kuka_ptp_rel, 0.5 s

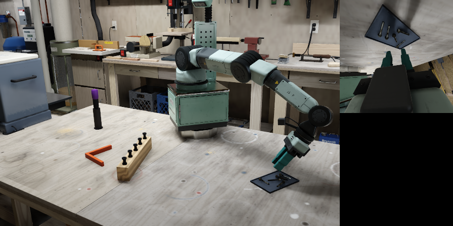R joints -18 83 22 40 -46 90 -30, 554 134 70, -19 -54 -82, 94 -33 0, 27. Camera 1541 -449 627, -93 19 -31, 21 98 -3

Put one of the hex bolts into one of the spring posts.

PTP_REL {A1 -1.81, A2 3.67, A3 0.05, A4 -5.84, A5 0.06, A6 0.47, A7 -2.00}
